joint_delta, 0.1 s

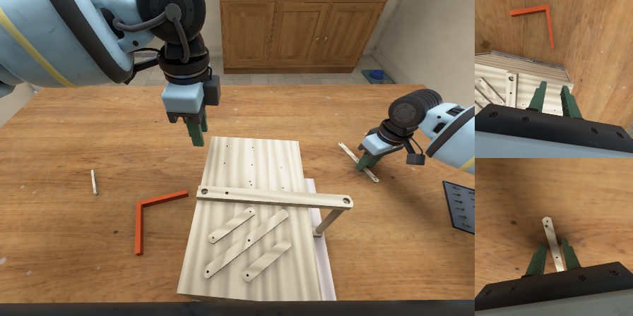R joints 97 55 -73 84 77 -86 8, 558 -388 18, 0 0 -100, -35 94 0, 31. L joints 127 24 -82 99 -82 99 162, 484 70 226, 1 -1 -100, 100 -9 1, 29. Torso joints 362. Base. Camera 205 -1 497, 62 0 -78, -1 -100 0

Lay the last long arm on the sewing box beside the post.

R497497499495498504498500 B500500500
